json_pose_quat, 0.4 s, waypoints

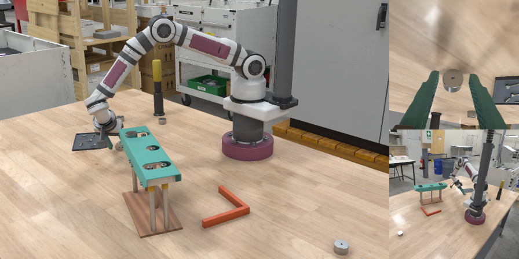R 315 -291 23, -47 -38 -80, 63 -77 -1, 44. Camera 1021 874 600, -62 -69 -36, -74 67 -2
{"arm": {"position": [0.315, -0.291, 0.023], "rotation": [0.104, 0.892, 0.320, -0.302], "gripper": 0.044}}

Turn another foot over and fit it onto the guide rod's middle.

{"arm": {"position": [0.315, -0.291, 0.019], "rotation": [0.128, 0.869, 0.310, -0.364], "gripper": 0.004}}
